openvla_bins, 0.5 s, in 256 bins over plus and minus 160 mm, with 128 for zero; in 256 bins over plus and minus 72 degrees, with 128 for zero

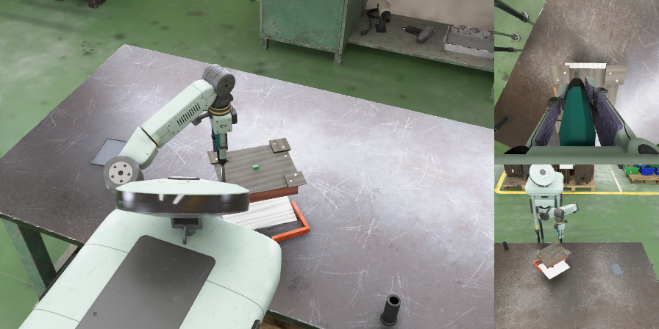R -76 -44 1688, 0 75 66, -24 -64 73, 27. Base. Camera 1448, -1 -73 -69

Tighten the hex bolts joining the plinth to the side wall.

128 128 128 128 128 128 0 128 128 128
